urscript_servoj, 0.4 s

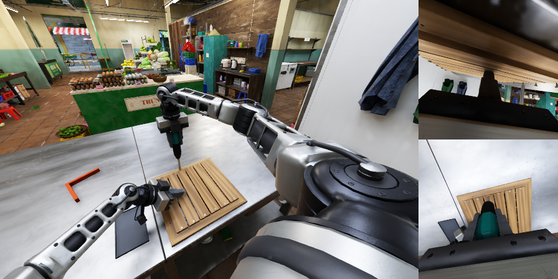R joints 79 45 -68 70 -103 100 -141, 543 -331 951, 1 -1 -100, -29 -96 0, 32. L joints 59 -12 -86 44 -70 41 -67, 436 -252 799, -10 -80 -60, 99 -12 0, 0. Torso joints 395. Base. Head -47 33. Camera 100 -64 1289, 58 -61 -54, -73 -68 0
servoj([1.3777, 0.7843, -1.1933, 1.2133, -1.7920, 1.7432, -2.4590]) # right
rq_move(181) # right
servoj([1.0317, -0.2090, -1.4946, 0.7690, -1.2189, 0.7169, -1.1645]) # left
rq_move(255) # left
set_torso([0.395])
set_base([0.000, 0.000, 0.0000])
set_head([-0.8177, 0.5734])

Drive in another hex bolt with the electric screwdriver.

servoj([1.3669, 0.7825, -1.1961, 1.2057, -1.7909, 1.7328, -2.4641]) # right
rq_move(254) # right
servoj([1.0304, -0.2155, -1.4969, 0.7540, -1.2198, 0.7224, -1.1672]) # left
rq_move(254) # left
set_base([0.000, 0.000, 0.0001])
set_head([-0.8153, 0.5741])
